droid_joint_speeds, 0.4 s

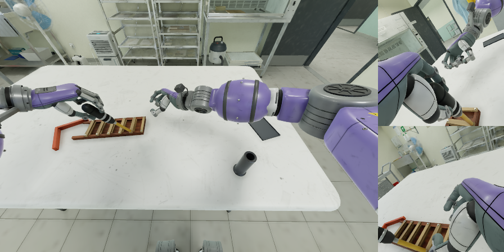R joints 110 24 -100 89 51 -10 101, 559 153 904, -21 85 -49, 97 24 0, 29, tips 16 16 107, 16 77 107, 7 43 74, -10 40 66. L joints 42 51 16 103 99 -77 -41, 491 311 943, 23 -36 -90, -58 69 -43, 22, tips 15 -24 125, 24 -62 125, 6 -61 126, -10 -43 56. Torso joints 362. Base. Head 0 50. Camera 183 0 1237, 64 0 -77, 0 -100 0

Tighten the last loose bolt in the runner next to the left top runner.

[0.00, 0.00, 0.00, 0.00, 0.00, 0.00, 0.00, 0.70, 0.000, 0.000, 0.000, 0.000, 0.000, 0.000, 0.000, 0.000, 0.000, 0.000, 0.000, 0.000, 0.00, 0.00, 0.00, 0.00, 0.00, 0.00, 0.00, 0.93, -0.002, 0.000, 0.002, 0.000, 0.000, 0.000, 0.000, 0.000, 0.000, 0.000, 0.000, 0.000, 0.000, 0.000, 0.000, 0.000, 0.00, 0.00]
